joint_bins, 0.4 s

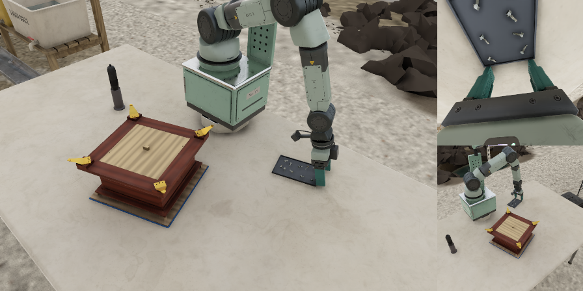R joints -77 59 9 107 -29 4 2, 33 463 779, -7 21 -98, -95 -30 0, 68. Camera 862 762 1583, -56 -52 -64, -68 73 0

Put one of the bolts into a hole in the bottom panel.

128 127 126 132 128 125 128 185
